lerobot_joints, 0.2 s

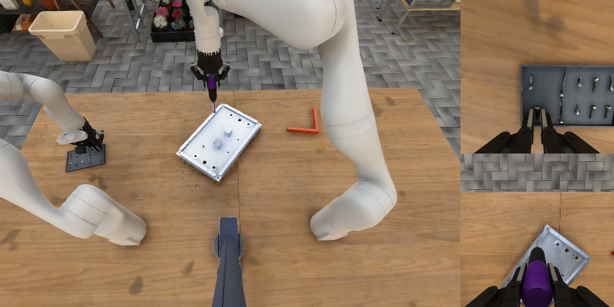R joints 36 45 -5 55 3 80 -41, 529 50 224, 0 1 -100, 0 -100 -1, 31. L joints -62 48 -45 116 54 40 146, 391 531 28, 0 0 -100, -25 97 0, 9. Camera -94 -2 808, 49 -1 -87, -2 -100 0
{"right_j1.pos": 36.5, "right_j2.pos": 44.5, "right_j3.pos": -5.2, "right_j4.pos": 55.5, "right_j5.pos": 3.3, "right_j6.pos": 80.1, "right_j7.pos": -40.8, "right_grip.pos": 36, "left_j1.pos": -61.9, "left_j2.pos": 47.5, "left_j3.pos": -45.5, "left_j4.pos": 116.4, "left_j5.pos": 54.4, "left_j6.pos": 40.4, "left_j7.pos": 146.1, "left_grip.pos": 10}

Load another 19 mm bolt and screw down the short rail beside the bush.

{"right_j1.pos": 36.4, "right_j2.pos": 44.6, "right_j3.pos": -5.2, "right_j4.pos": 56.7, "right_j5.pos": 3.3, "right_j6.pos": 78.7, "right_j7.pos": -40.8, "right_grip.pos": 1, "left_j1.pos": -61.8, "left_j2.pos": 47.6, "left_j3.pos": -45.3, "left_j4.pos": 116.4, "left_j5.pos": 54.5, "left_j6.pos": 40.2, "left_j7.pos": 145.9, "left_grip.pos": 5}
